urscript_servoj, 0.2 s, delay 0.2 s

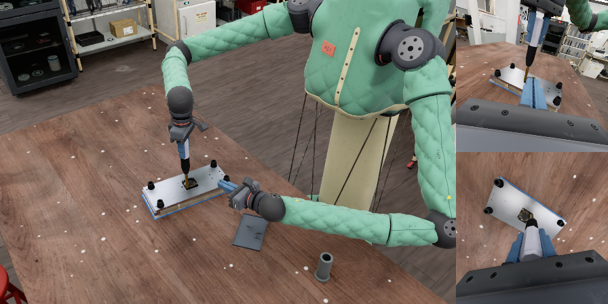R joints 63 41 -68 109 -109 99 117, 729 -147 218, 1 0 -100, 81 59 1, 29. L joints 29 42 -52 109 -63 29 -71, 684 12 155, 21 -97 -13, -98 -21 0, 2. Torso joints 754. Base. Camera 1261 790 1061, -48 -62 -62, -79 61 0
servoj([1.1016, 0.7156, -1.1898, 1.9060, -1.8993, 1.7272, 2.0351]) # right
rq_move(187) # right
servoj([0.5033, 0.7303, -0.9064, 1.8945, -1.0923, 0.5107, -1.2419]) # left
rq_move(251) # left
set_torso([0.754])
set_base([0.000, 0.000, 0.0000])

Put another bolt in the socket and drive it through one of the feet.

servoj([1.1013, 0.7153, -1.1907, 1.9039, -1.8940, 1.7316, 2.0348]) # right
rq_move(211) # right
rq_move(255) # left
set_base([0.000, 0.000, 0.0001])
